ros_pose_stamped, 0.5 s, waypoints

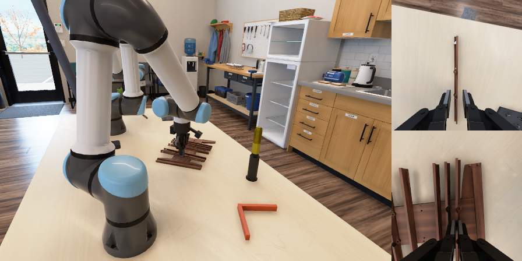R 340 -58 50, 0 0 -100, -71 -70 0, 3. L 281 708 73, 0 0 -100, 98 17 0, 22. Camera 38 -926 521, 36 85 -37, 92 -38 3
right_pose: {position: {x: 0.3401, y: -0.0577, z: 0.0500}, orientation: {x: -0.922, y: 0.387, z: -0.001, w: 0.001}}
right_gripper: {position: 0.0032}
left_pose: {position: {x: 0.2812, y: 0.7075, z: 0.0727}, orientation: {x: -0.643, y: -0.766, z: 0.000, w: 0.000}}
left_gripper: {position: 0.0219}

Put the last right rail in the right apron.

right_pose: {position: {x: 0.3400, y: -0.0578, z: 0.0465}, orientation: {x: -0.922, y: 0.387, z: -0.001, w: 0.000}}
right_gripper: {position: 0.0002}
